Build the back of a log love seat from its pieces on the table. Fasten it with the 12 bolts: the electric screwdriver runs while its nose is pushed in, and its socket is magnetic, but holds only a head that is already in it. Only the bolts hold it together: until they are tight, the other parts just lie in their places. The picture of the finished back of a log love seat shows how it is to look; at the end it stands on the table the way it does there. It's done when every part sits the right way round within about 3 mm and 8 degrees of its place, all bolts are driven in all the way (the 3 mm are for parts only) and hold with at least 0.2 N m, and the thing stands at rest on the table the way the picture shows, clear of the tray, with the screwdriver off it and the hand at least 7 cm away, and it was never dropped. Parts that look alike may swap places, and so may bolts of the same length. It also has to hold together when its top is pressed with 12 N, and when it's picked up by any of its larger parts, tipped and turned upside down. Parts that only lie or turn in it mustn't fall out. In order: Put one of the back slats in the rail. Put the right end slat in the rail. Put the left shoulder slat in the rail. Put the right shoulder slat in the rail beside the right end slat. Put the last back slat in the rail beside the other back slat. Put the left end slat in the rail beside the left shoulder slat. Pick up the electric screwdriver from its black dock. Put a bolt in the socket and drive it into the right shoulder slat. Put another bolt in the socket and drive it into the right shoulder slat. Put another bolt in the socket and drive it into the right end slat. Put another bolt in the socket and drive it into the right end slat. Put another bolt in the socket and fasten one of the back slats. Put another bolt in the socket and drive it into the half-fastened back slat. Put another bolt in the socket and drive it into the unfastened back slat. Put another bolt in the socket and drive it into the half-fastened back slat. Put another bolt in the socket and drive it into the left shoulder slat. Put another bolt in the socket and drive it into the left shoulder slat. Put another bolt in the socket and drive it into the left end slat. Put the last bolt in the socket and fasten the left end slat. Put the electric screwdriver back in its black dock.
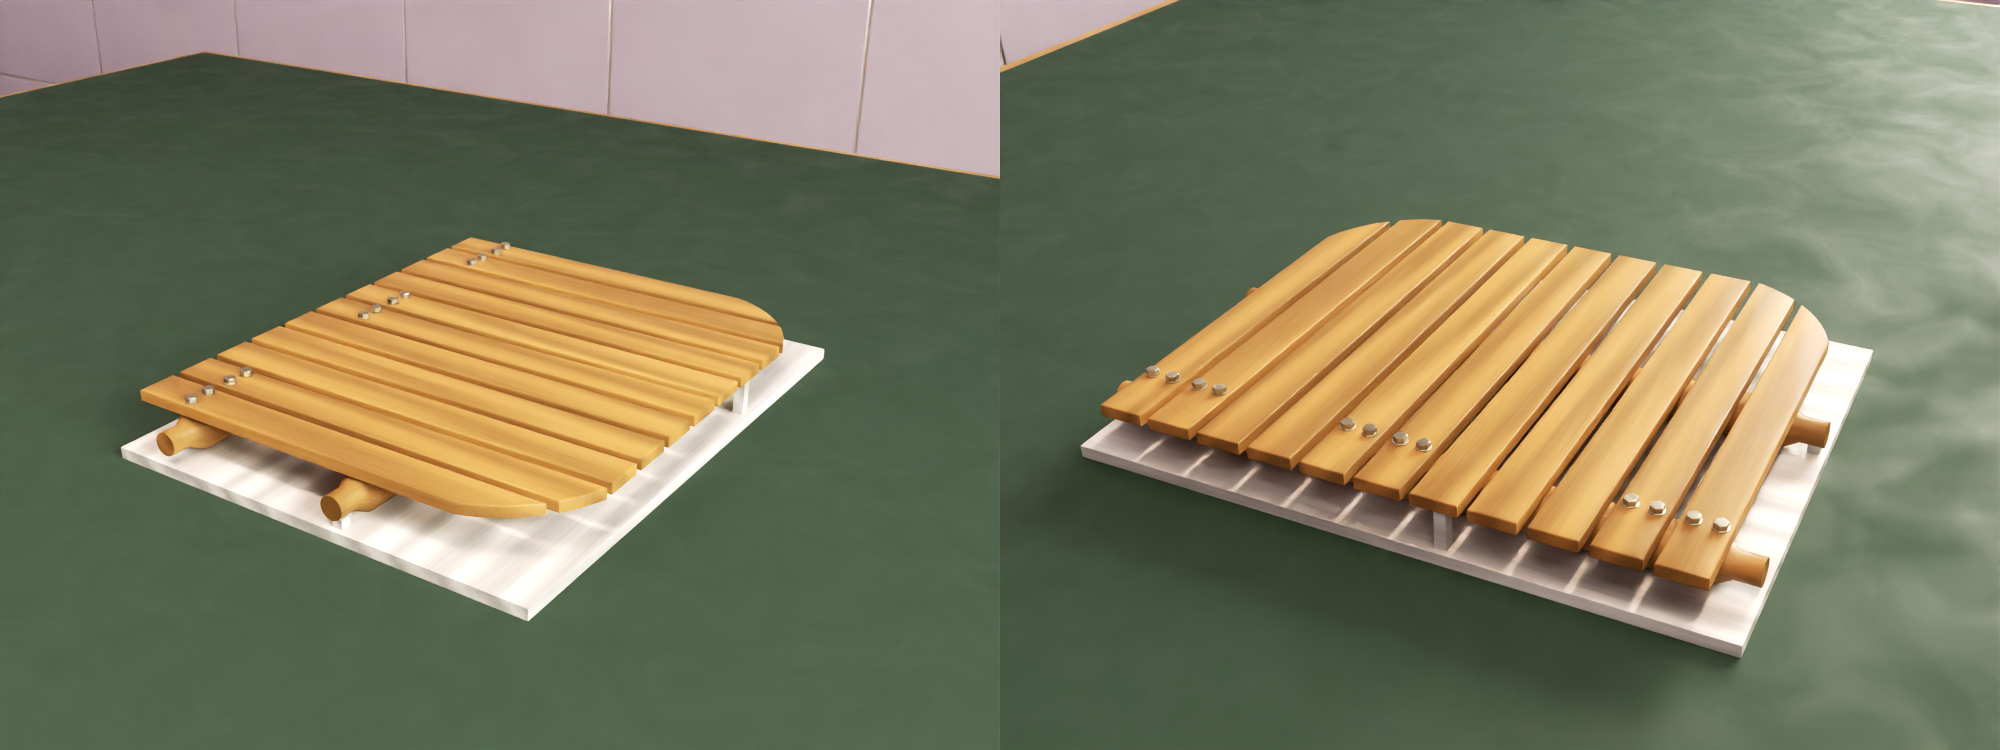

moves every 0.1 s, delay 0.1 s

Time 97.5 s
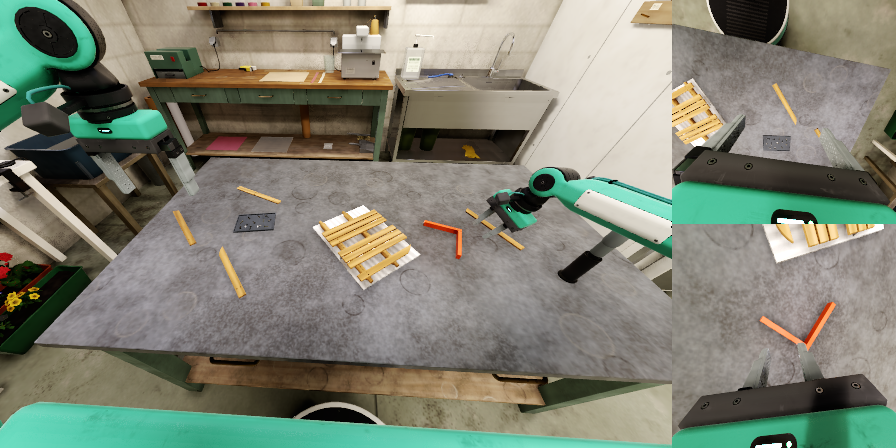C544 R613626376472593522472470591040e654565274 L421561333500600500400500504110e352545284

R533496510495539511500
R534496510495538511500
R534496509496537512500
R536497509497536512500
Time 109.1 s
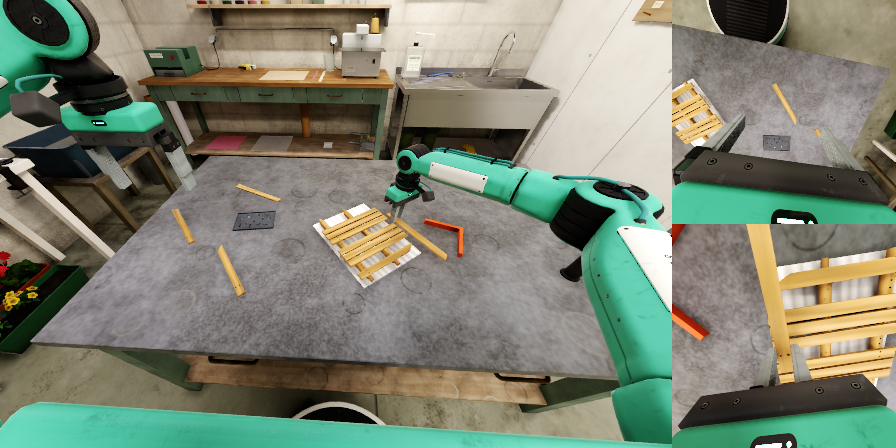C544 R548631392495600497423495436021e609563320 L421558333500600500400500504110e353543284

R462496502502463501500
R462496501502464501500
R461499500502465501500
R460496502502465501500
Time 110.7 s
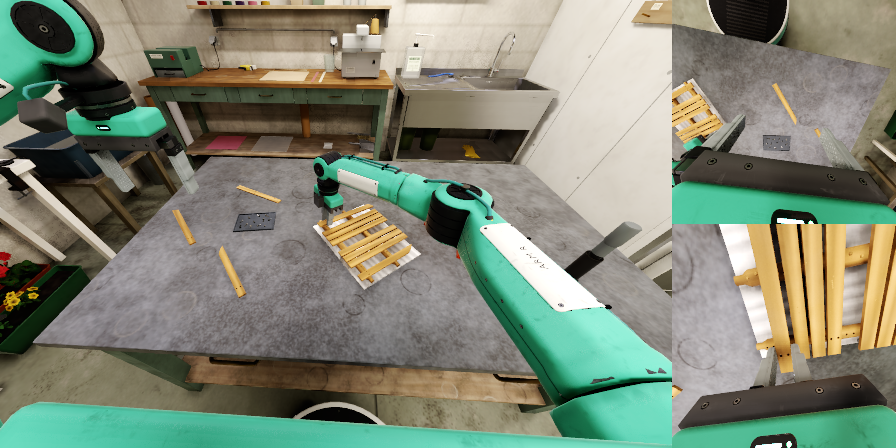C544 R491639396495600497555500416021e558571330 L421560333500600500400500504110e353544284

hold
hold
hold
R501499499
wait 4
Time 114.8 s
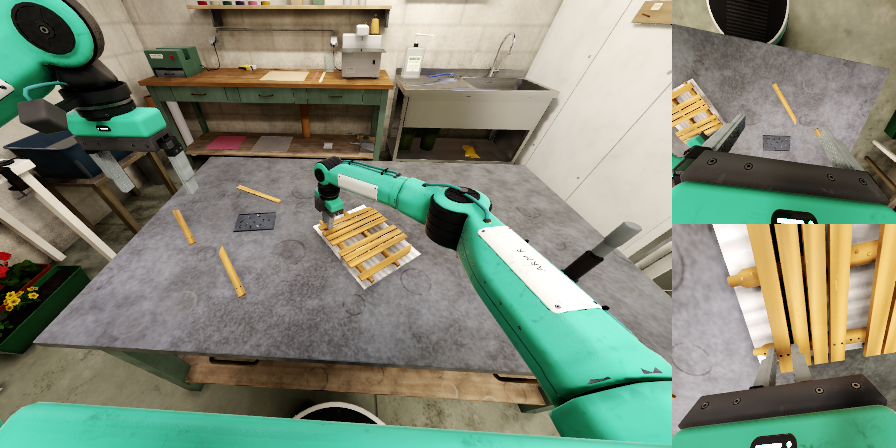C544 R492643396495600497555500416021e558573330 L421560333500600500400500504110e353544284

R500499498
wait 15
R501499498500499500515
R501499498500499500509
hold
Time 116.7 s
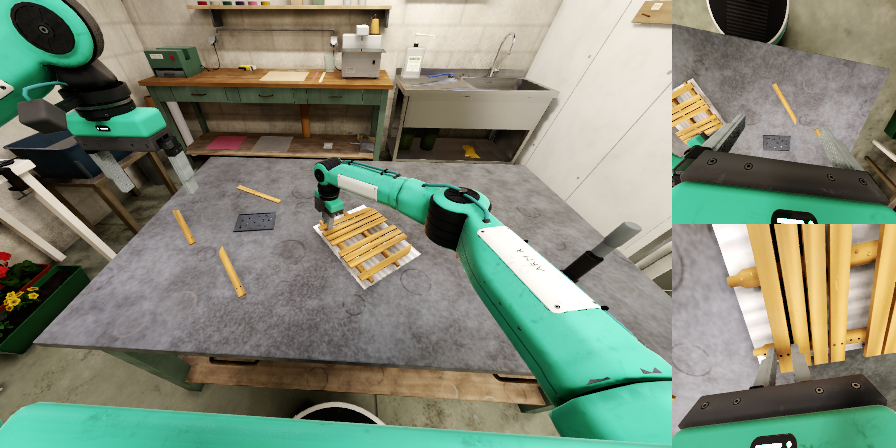C544 R492643396496600497555500417029e557573330 L421560333500600500400500504110e353544284

R501499499
R502497499
R503491500
R507484503
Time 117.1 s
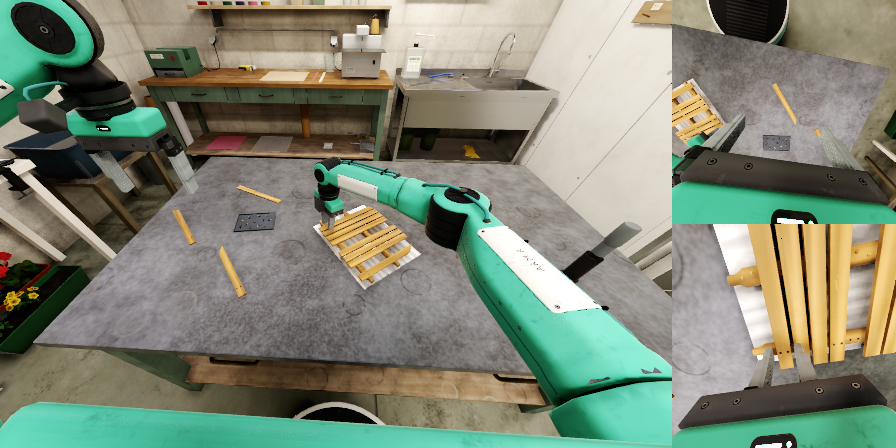C544 R492642396496600497555500417030e558573330 L421560333500600500400500504110e353544284

R516482509
R524484513e505491501
R522489512
R515494507
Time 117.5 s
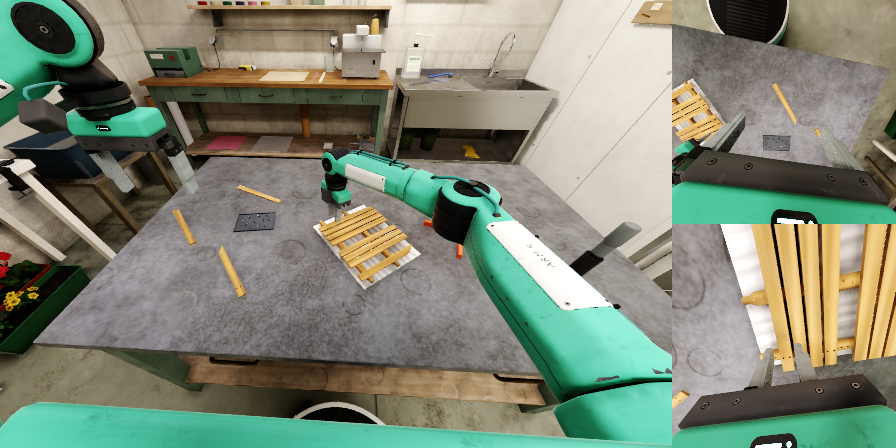C544 R499636400496600497555500417030e560570331 L421560333500600500400500504110e353544284

R507497502
R503498500
hold
hold
hold
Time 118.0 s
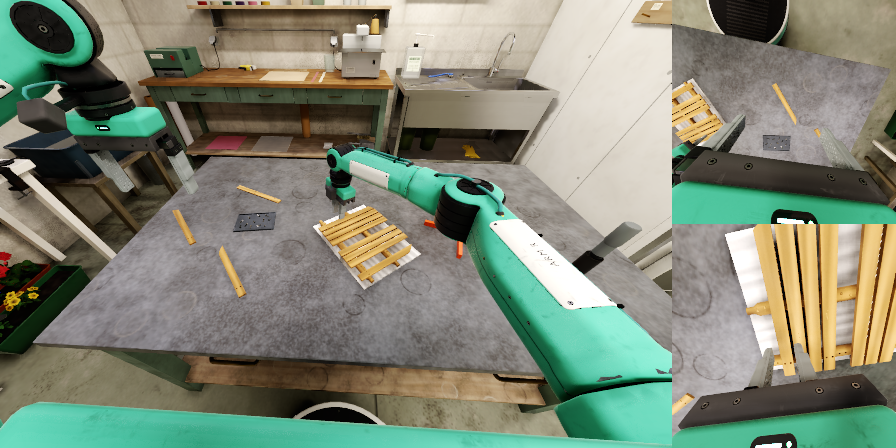C544 R501635402496600497555500417030e561569331 L421560333500600500400500504110e353544284

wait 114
L501499499500500500460
L499502501500501500460
L495506505501504501460e498497495
L488512511502509502460
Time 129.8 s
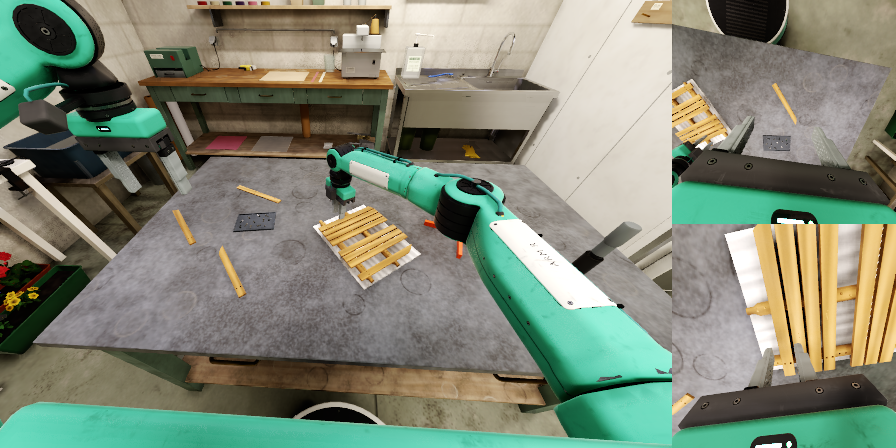C544 R501635402496600497555500417030e561569331 L421561333500600500400500505074e353544284

L482519517503514502474
L479525521503519503500
L478526524503524505500e496510496
L479525524503528506500
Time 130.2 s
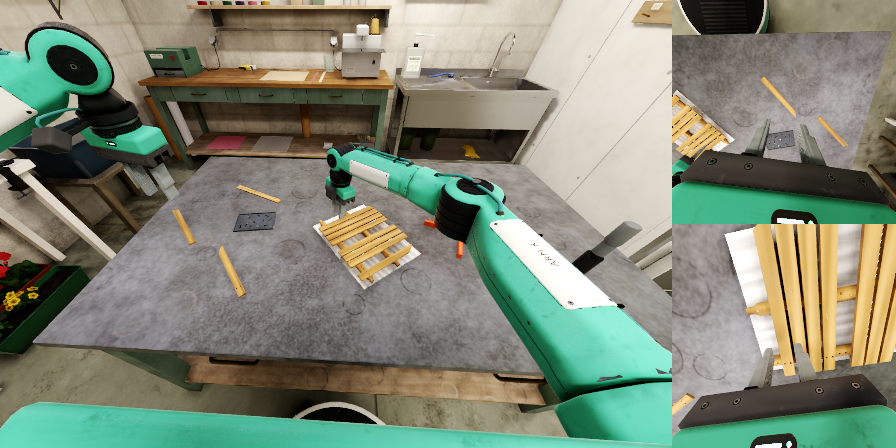C544 R501635402496600497555500417030e562569331 L413570341497600504404496528041e351547281

L479524523504530507500
L478524521504531507500
L478524521503532508500
L479524521502533509500
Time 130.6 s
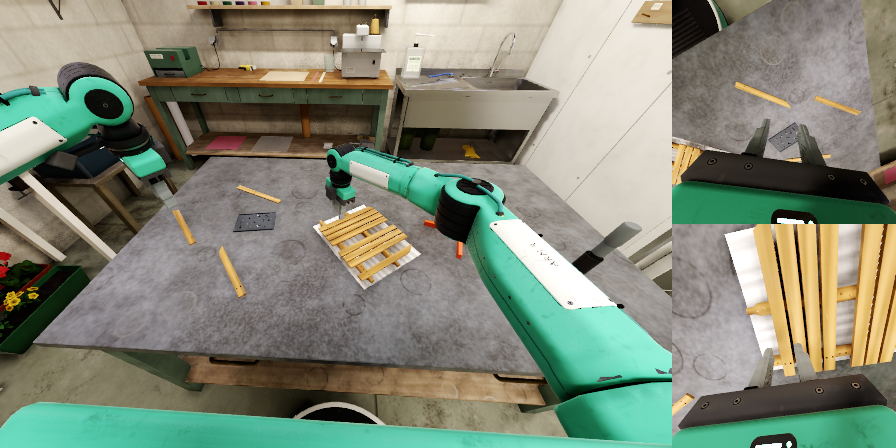C544 R501635402496600497555500417030e562569331 L403581351491599511426486566041e349551279

L480523522502533510500e499505498
L480523522502534511500
L480522522501533512500
L480523522500533513500
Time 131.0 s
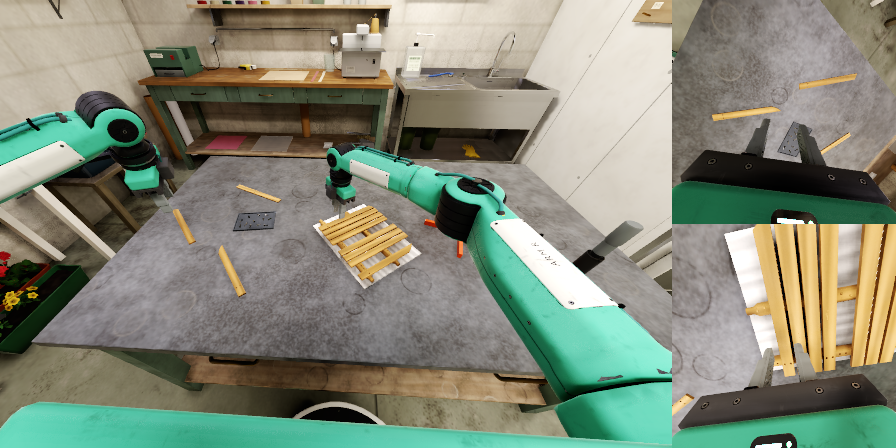C544 R501634402496600497555500417030e562568331 L394591361483597519468477592041e348553277

L480523522500533513500
L479523521499532513500
L478523521498531513500
L478523522498530514500
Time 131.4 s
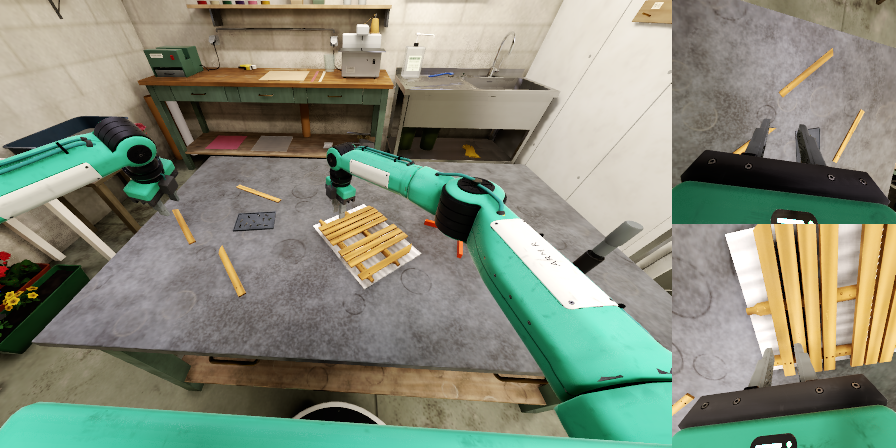C544 R501634402496600497555500417030e562568331 L384601370476594526518478596041e348556277

L478524524498528514500
L478525524498526514500
L477526524498524513500
L478524522498520511500
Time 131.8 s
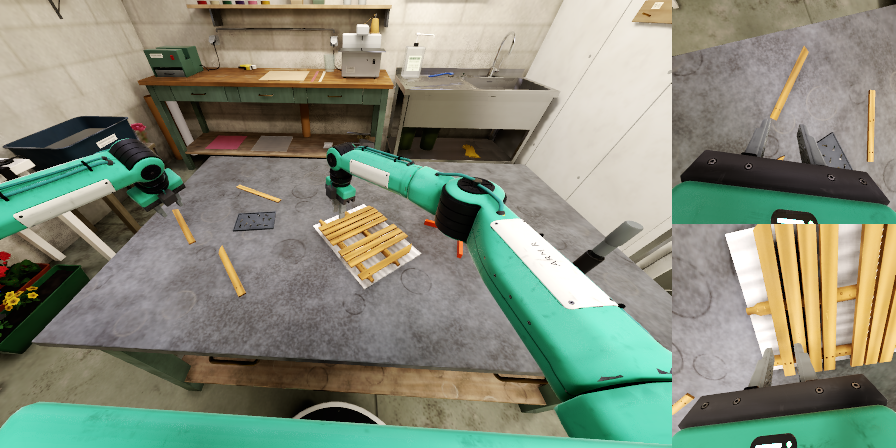C544 R501634402496600497555500417030e562568331 L373614382469589534561491579041e349560279

L481521519498515508500
L486516515499511506500
L491510511500507504500
L496504505
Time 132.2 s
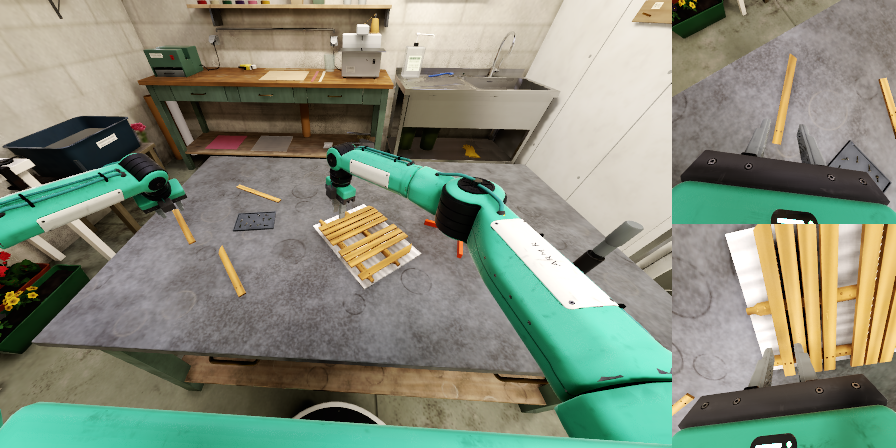C544 R501634402496600497555500417030e562568331 L366621388467587536574499568041e350561281

L499500501
hold
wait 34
L501499499
L501503499499500499500
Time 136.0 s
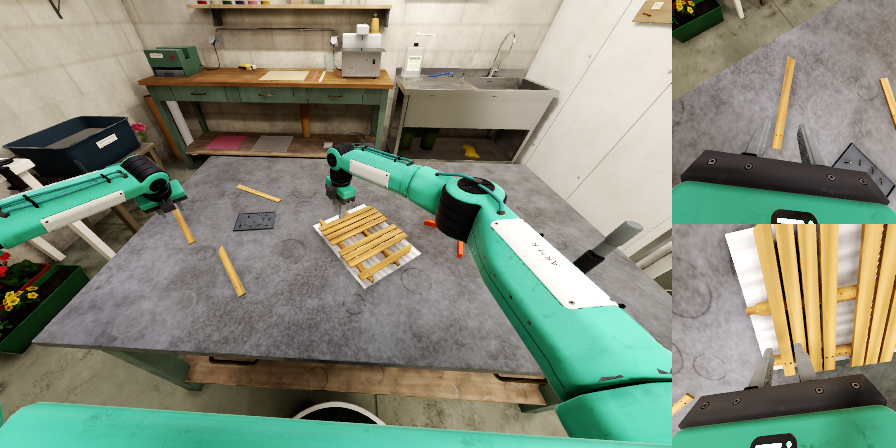C544 R501634402496600497555500417030e562568331 L365622389467587537574500567041e350562282

L502509499497500498500
L503518497492500494500
L504527495487500489500
L505531495484501486500
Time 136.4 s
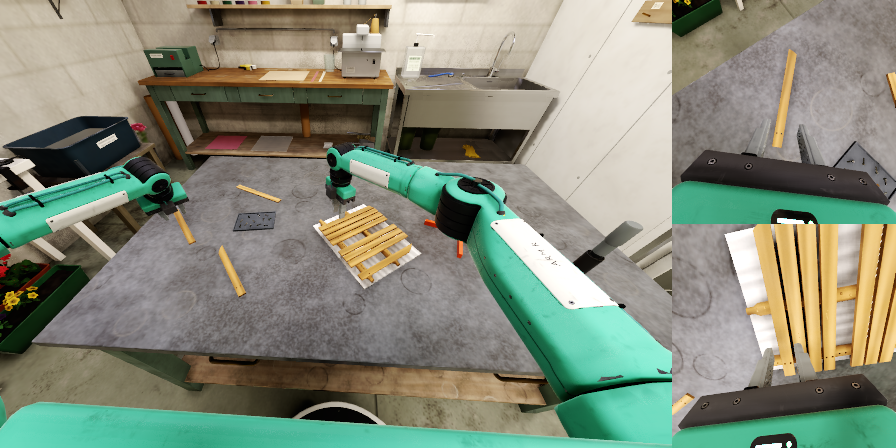C544 R501634402496600497555500417030e562568331 L366626389471590532574500567041e351563283

L506532495483501485500
L506529495484500486500
L505526495487500488500
L503521496491500492500
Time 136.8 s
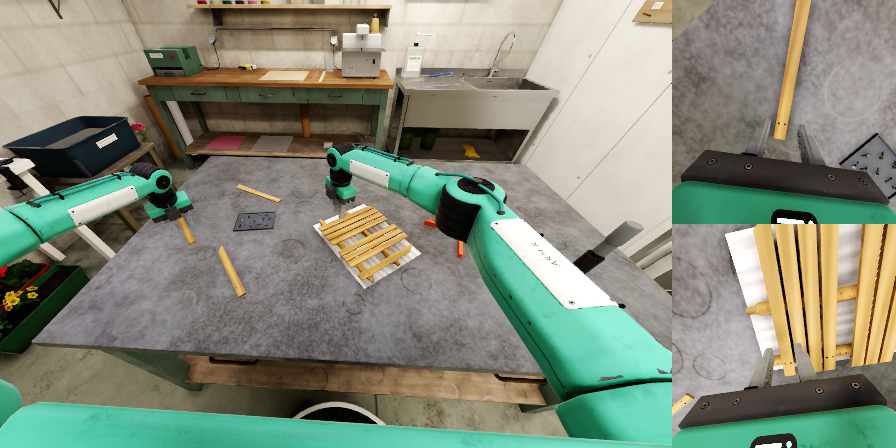C544 R501634402496600497555500417030e562568331 L368640387491599509575500566041e356567291

L502518497494500495500
L501513497
L500509497
L500503499
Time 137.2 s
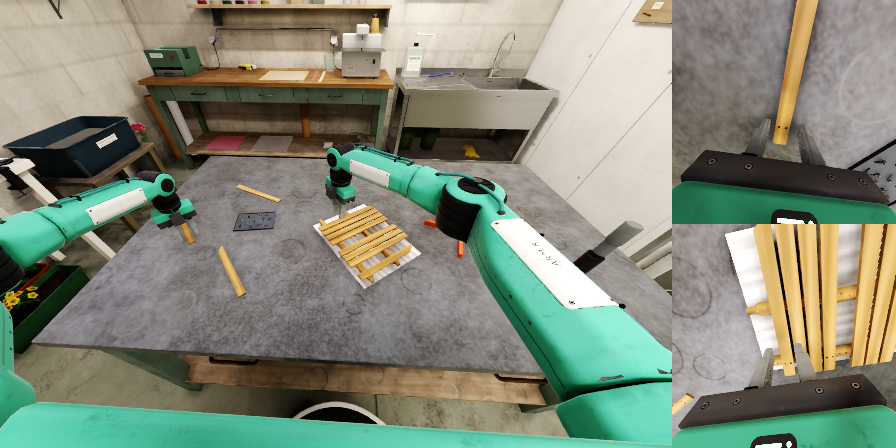C544 R501634402496600497555500417030e562568331 L368649386500600499575500566041e359572295

L501500499
hold
L501499499
hold
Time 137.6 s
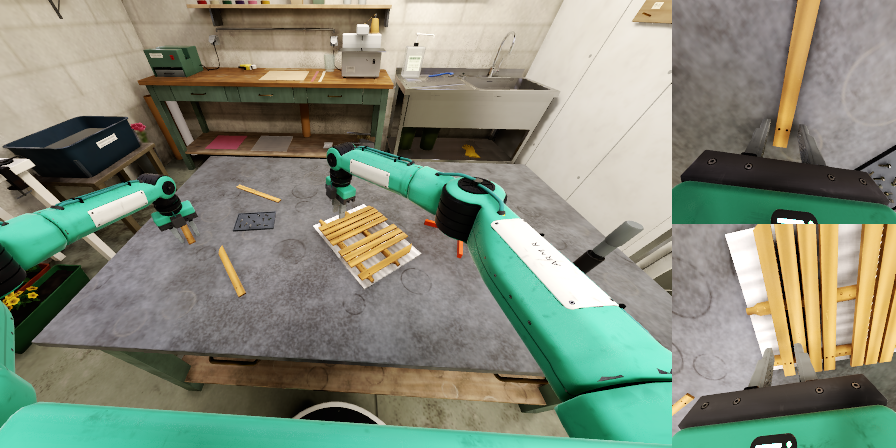C544 R501634402496600497555500417030e562568331 L368650386500600500575500566041e359572295

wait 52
R501495498 L501498499500500500460
R502488497
R509481492500498500500 L501494499e503496504
R522480482500494500500 L501487498
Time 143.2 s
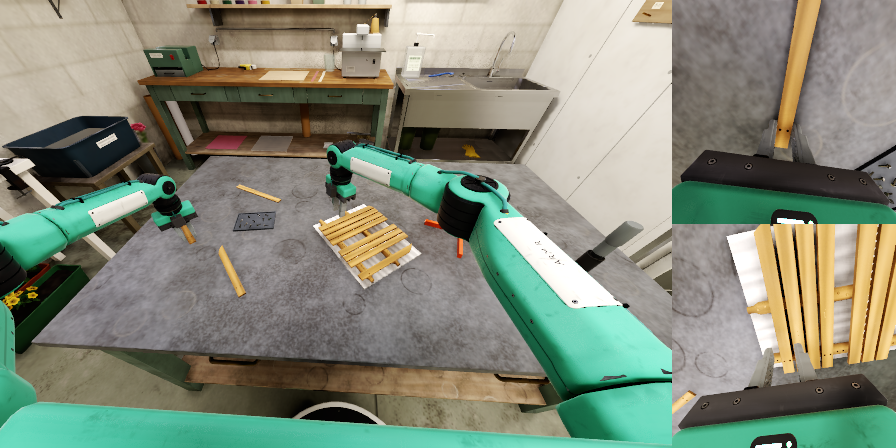C544 R502631400496600497556500417030e565566331 L368650386500600499575500566021e360572295

R535482472501489501500 L508478497500501500500
R541488466501485501500 L521471494500504500500
R543491464501482500500 L533471492500507500500
R542493464500480499500e552495485 L542480488500510501500
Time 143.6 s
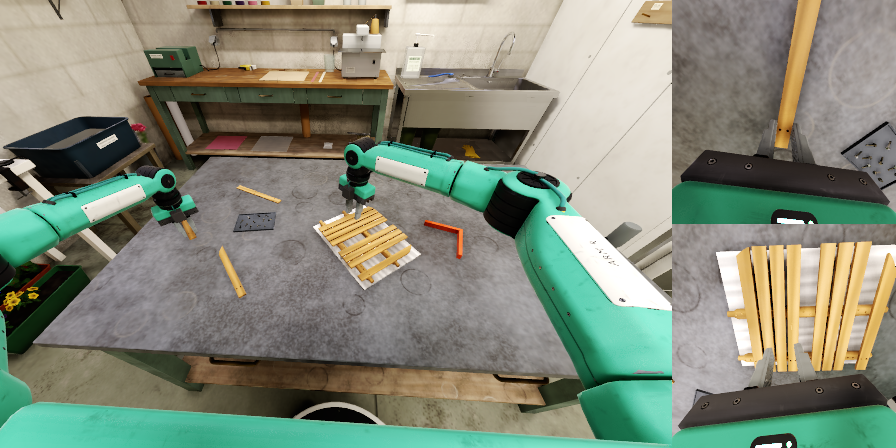C544 R515626390496600498569502428030e584564329 L374642385500600500578500563021e358569294

R542494465500478500500 L549490486499512500500e502496504
R542494466500476500500e547495481 L552494486499513500500
R542493467501476500500 L553493488500514500500
R542493468501475499500 L553494487500516500500
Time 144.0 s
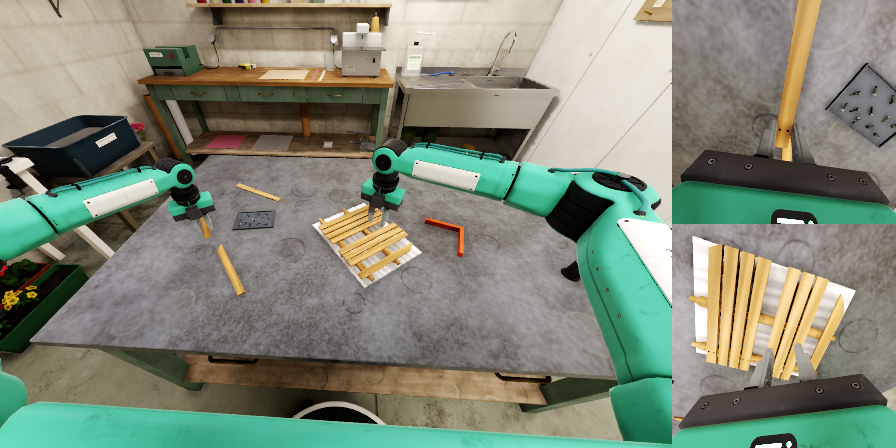C544 R533622376497600498589502454030e606560321 L394636380499600499587501548021e358565294

R541496468500475499500 L551496486499517500500
R541494469500474499500 L552495488499518500500
R541494468501475500500e537495471 L552496489499518500500
R541493466501476500500 L552496489499519500500e519502520
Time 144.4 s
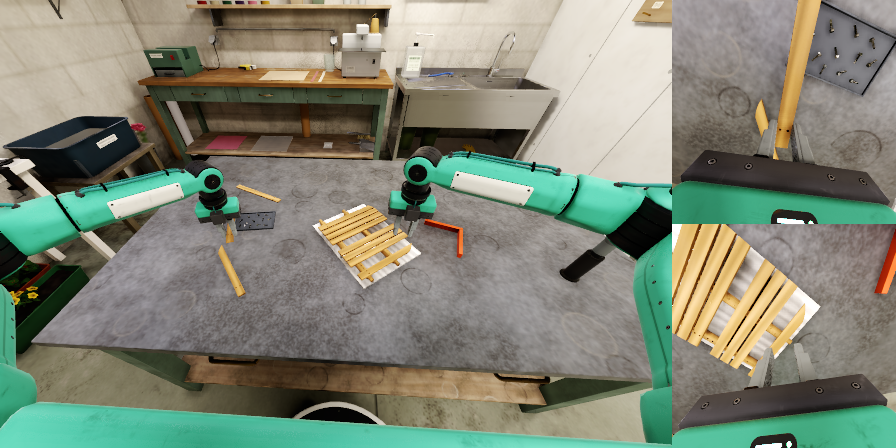C544 R550620363498600499599502489030e624559311 L415635375499600499597502525021e362565300

R542493465500476499500 L553496488500520500500
R541494466500477499500 L551497487500520500500
R541493466500479499500 L550496487499520500500
R542493465500481499500 L550496486499520500500e525499522
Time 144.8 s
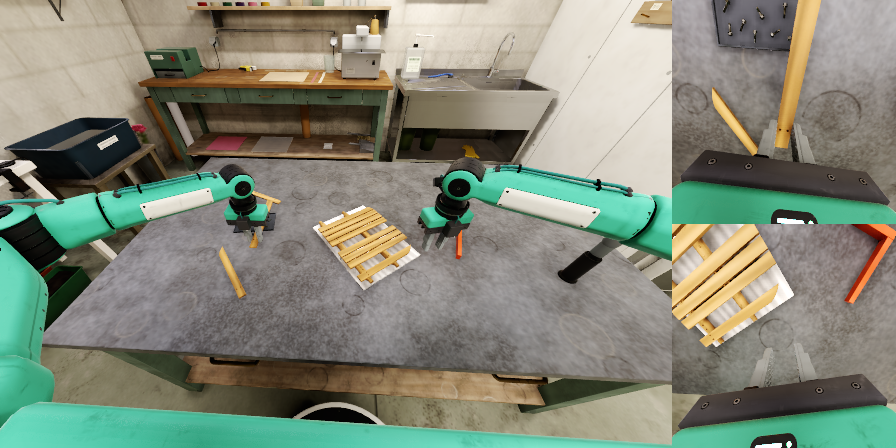C544 R567620350499600500597501523030e640559295 L437636371498600498600502496021e369568308

R540493467500484499500 L550496486499520500500
R536494471500488500500 L549494488500520500500
R527496477499492500500 L547495489499519500500
R518497484499495499500 L547496489499519500500e532498521
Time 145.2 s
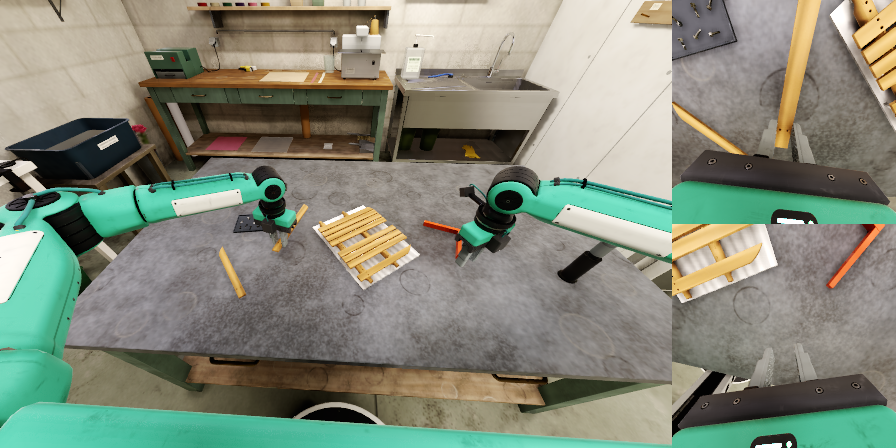C544 R583617337500600500590500543030e652559277 L458634366497600498594503467021e379568317

R510498491500497499500 L548496488499519500500
R504498496500499500500 L550496488499519500500
L550495488499518499500
R499499499 L551496487499517499500
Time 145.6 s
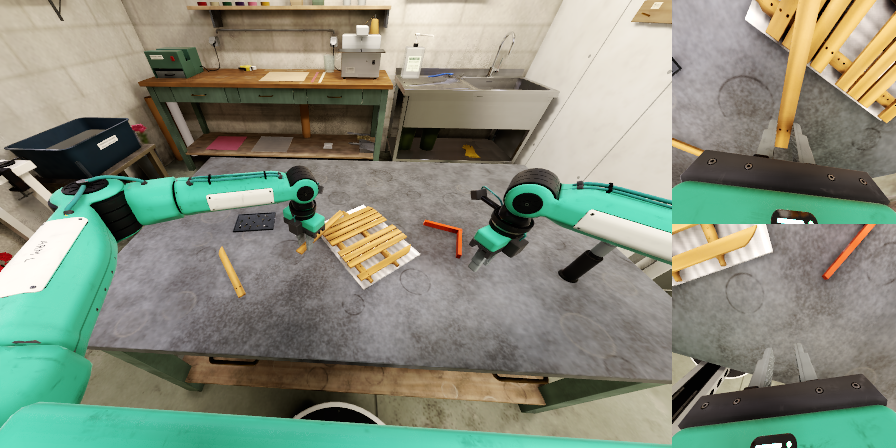C544 R587616334500600500588500547030e655559270 L479632361496600497582502442021e394567326

L550496487500516500500e543498516
Re499498502 L551496487500515500500
L551497488500513499500
R499498499 L551499488499512499500
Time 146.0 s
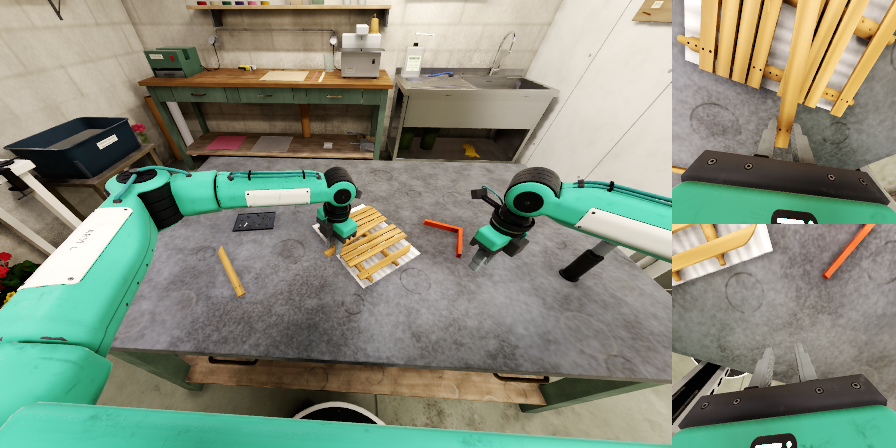C544 R587616334500600500588500547030e655558270 L504630356495600497565501424021e416566334

L544507488499510500500
L534515490500507500500
L521520493501504499500
L509518496
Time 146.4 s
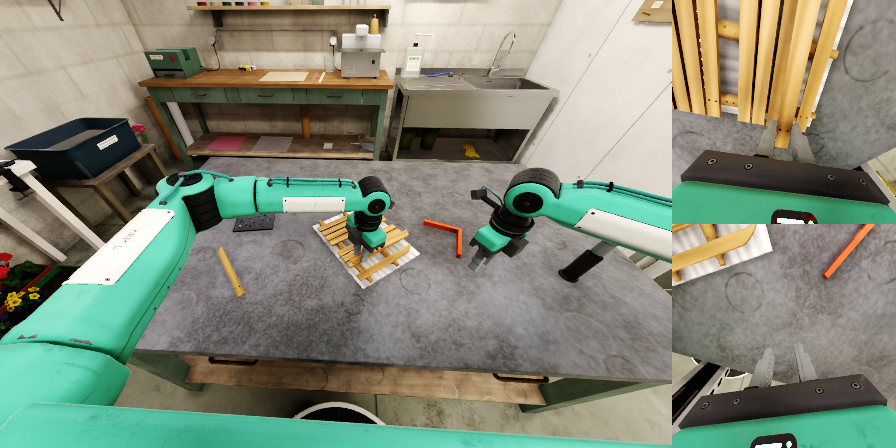C544 R587616334500600500589500547030e655558270 L518635353494600497556501417021e429569335

L501513498
hold
L499501499
hold
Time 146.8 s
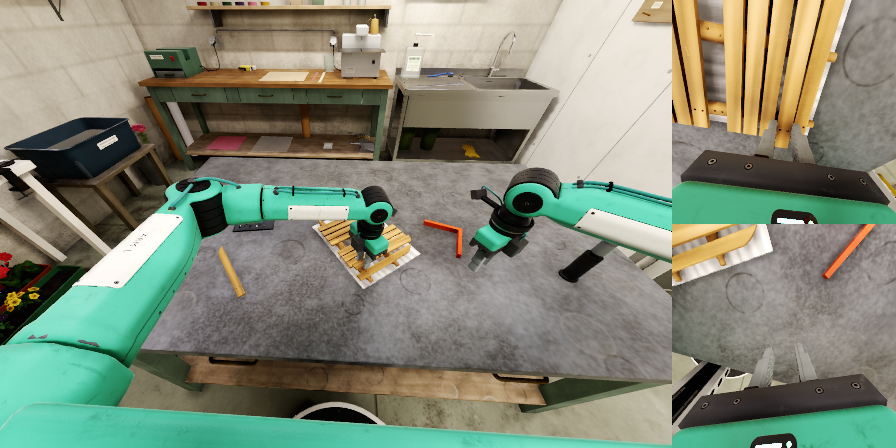C544 R587616334500600500589500547030e655558270 L519639352495600497556501417021e431572335

hold
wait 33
L498501500
L497502500
L497504500499501500500
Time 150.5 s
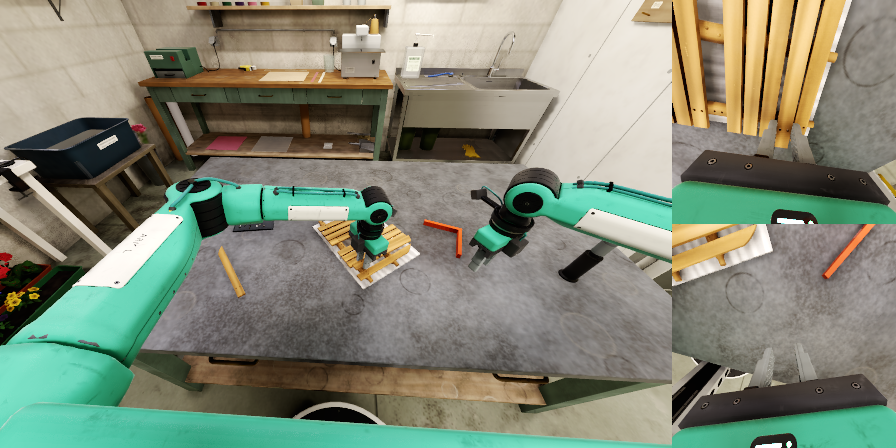C544 R587616334500600500589500547030e655558270 L519640352495600497556501417021e431572335

L499505499
L499504499
L499503499
hold
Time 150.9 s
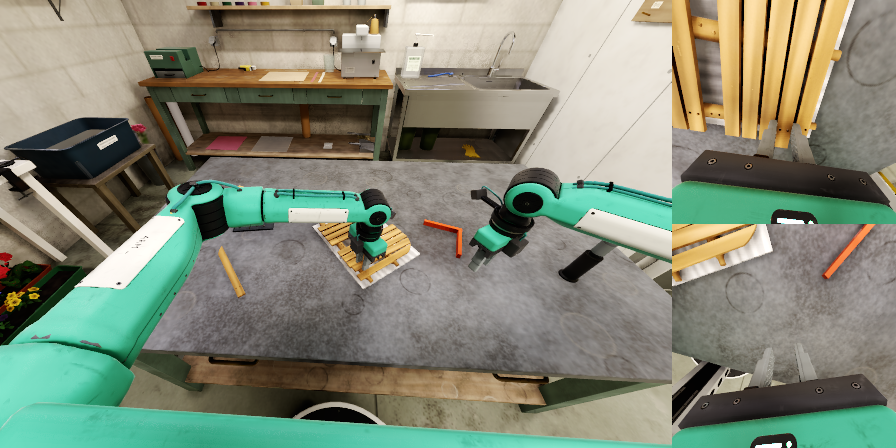C544 R587616334500600500589500547030e655558270 L519642352495600496555500416021e431574335

L500501499
hold
hold
hold
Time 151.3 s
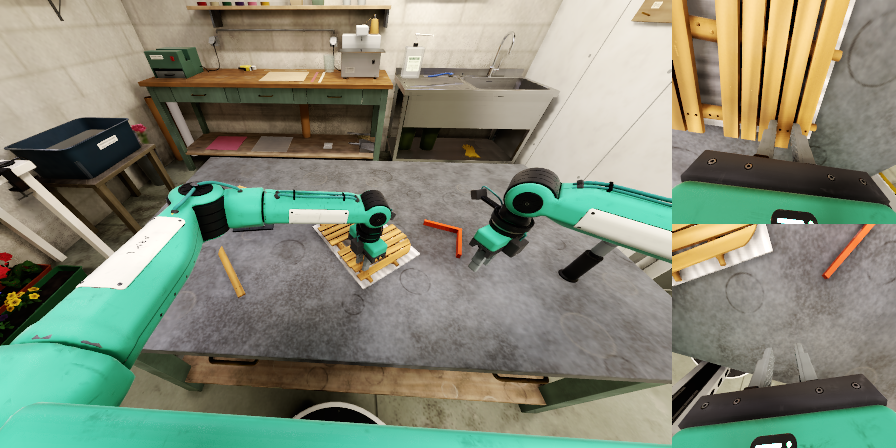C544 R587616334500600500589500547030e655558270 L519643352495600496555500416021e431574335

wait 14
L499499499500500500515
L499499499500500500509
hold
hold
L499498500
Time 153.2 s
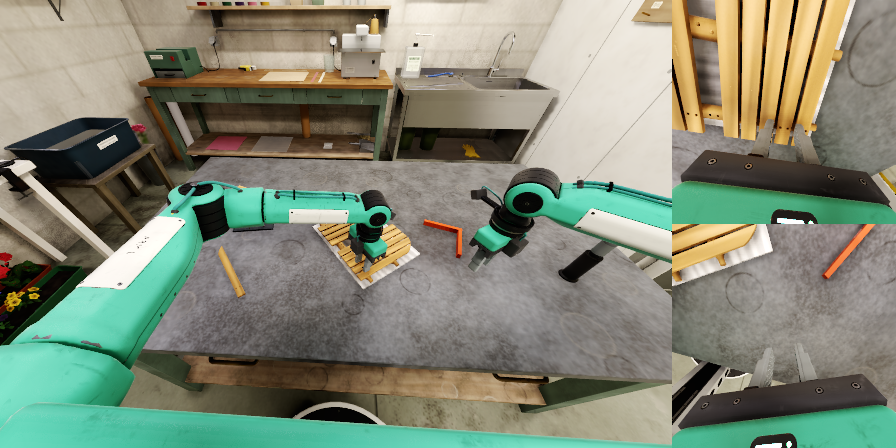C544 R587616334500600500589500547030e655558270 L519643352495600496555500416030e431574335

L500492500
L503485501e505490502
L513483507
L522485513
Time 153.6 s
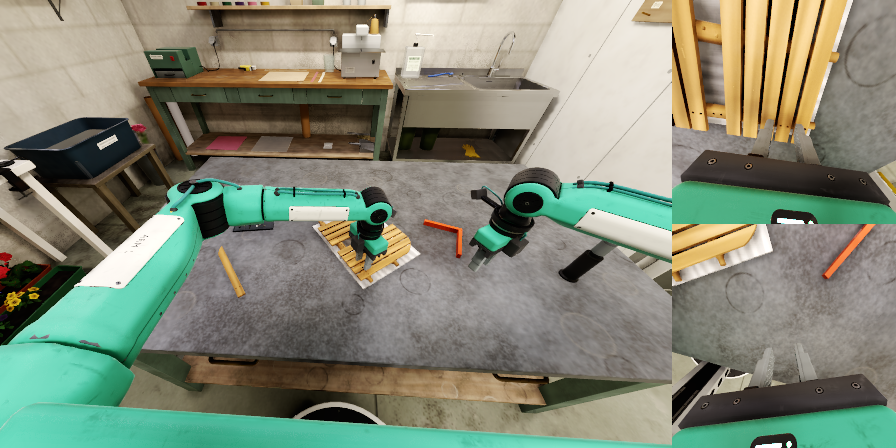C544 R587615334500600500589500547030e655558270 L520639353495600497555500416030e432572335

L522488513
L514493509
L506496505
hold
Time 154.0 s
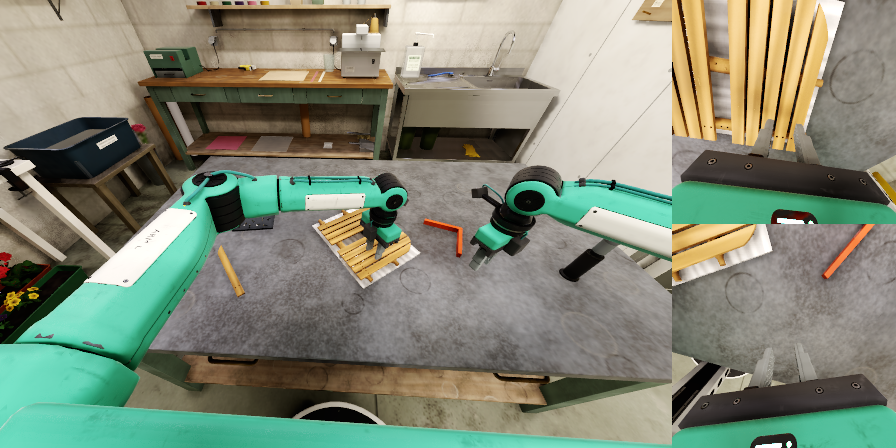C544 R587615334500600500589500546030e655558270 L528634358495600496555500416030e441569336

hold
hold
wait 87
B500501499
B500505490
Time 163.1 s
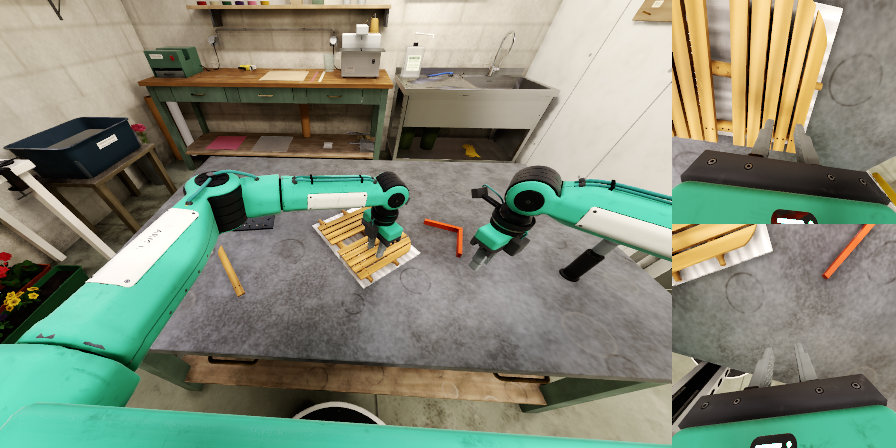C544 R587615334500600500589500547030e655558270 L528634358495600496555500416030e441569336

B500513474
B499521459
B499523456
B499518466
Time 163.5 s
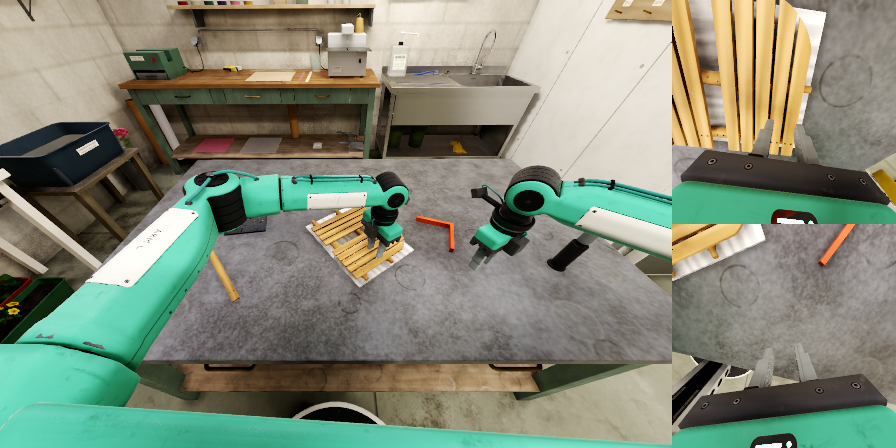C544 R587615334500600499589500546030e654557270 L528634358495600496555500416030e441569335

B500510482
B499508484
B498513472
B497520458
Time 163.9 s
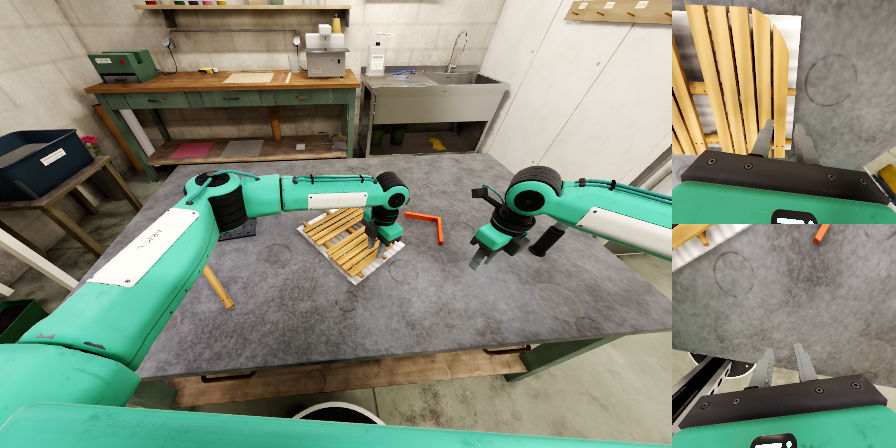C544 R587615334500600499589500547030e654558267 L528634358495600496555500416030e442569336

L497497497 B497522457
B497517468
B498509482
B498508484
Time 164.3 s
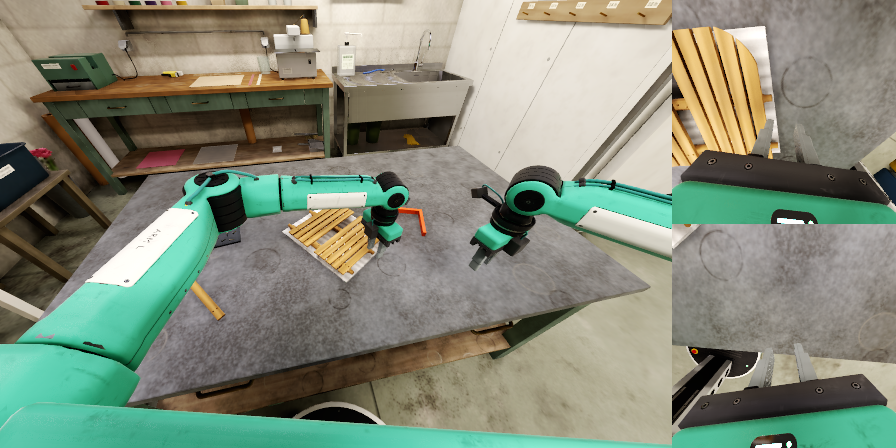C544 R587614334500600500589500547030e656558271 L529634359495600497555500416030e442569336

B496514471
B494521458
B493522458
B495517468
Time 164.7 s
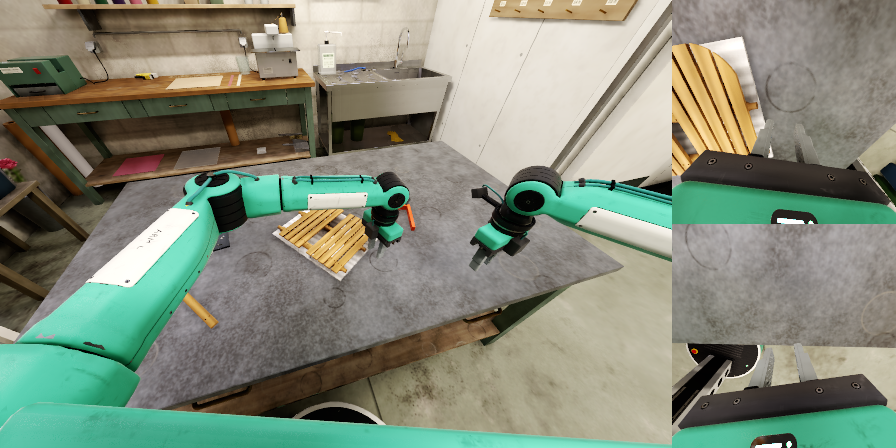C544 R587615334500600499589500546030e654557270 L528634358495600496555500416030e441569335

B497508484
B497507483
B494514470
B491520457
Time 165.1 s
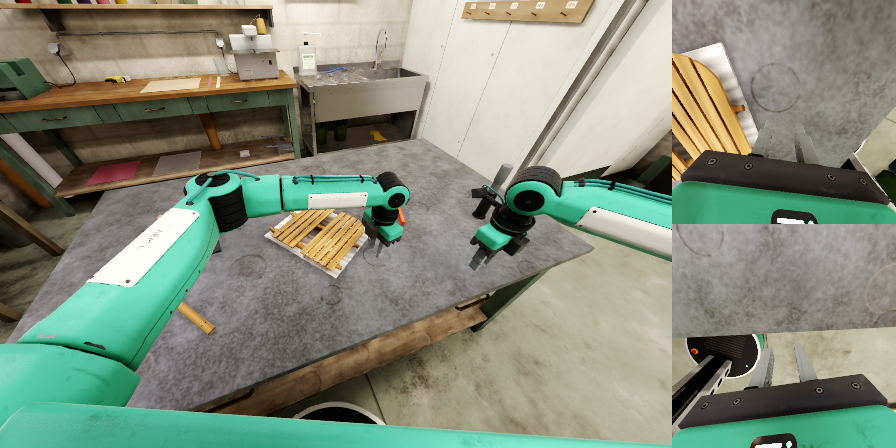C544 R587615334500600499588500547030e655558270 L529634358495600496555500416030e442569335

B491520458
B493514471
hold
hold
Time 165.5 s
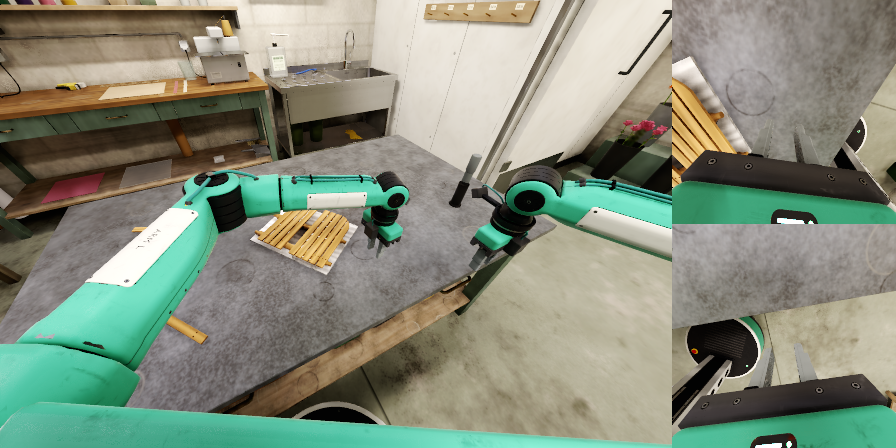C543 R587614334500600500589500547030e656558271 L529633359495600497555500416030e442569337

hold
hold
hold
hold
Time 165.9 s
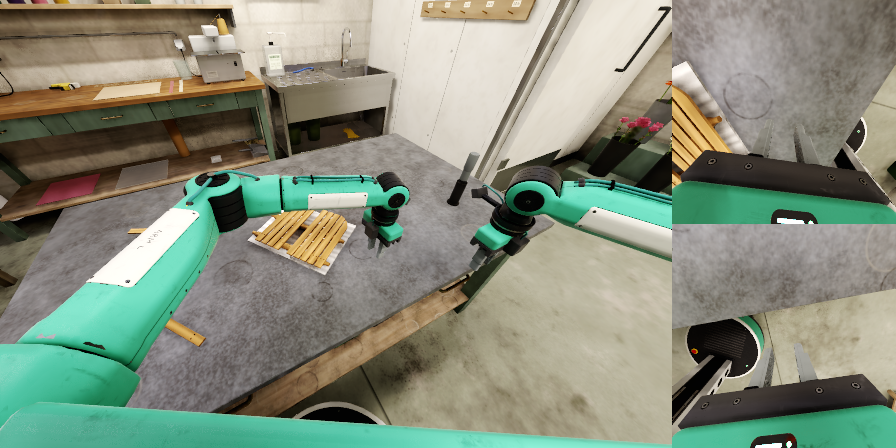C544 R587615334500600500589500547030e655558270 L528634358495600496555500416030e441569335

hold
hold
hold
hold
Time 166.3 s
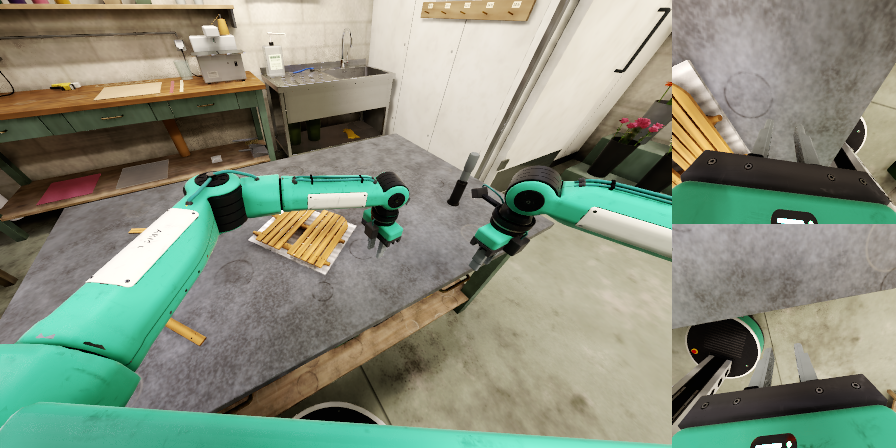C544 R587615334500600500589500547030e655558270 L528634358495600496555500416030e441569336

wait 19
L499498499500500500510
L497493500
L494485501500499500500
L480483504501495500500
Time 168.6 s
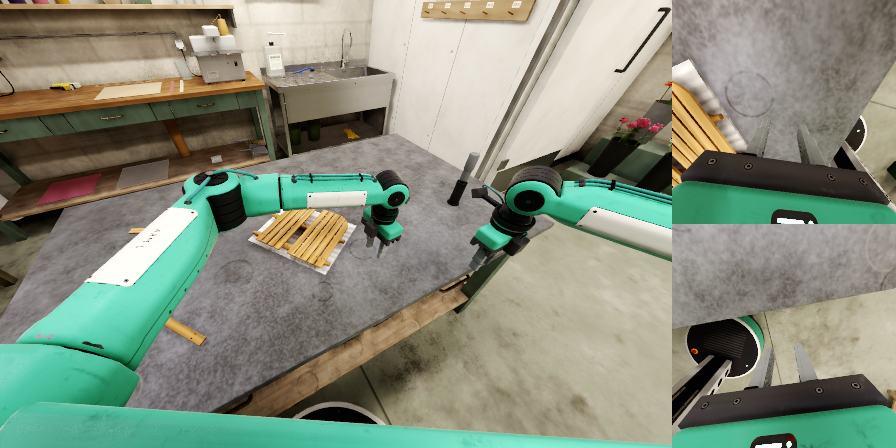C544 R587615334500600500589500547030e655558270 L528632359495600496555500416040e441568336

L464486506501492501500
L452490508500489501500
L449493509500486501500e459494497
L447495510501483502500
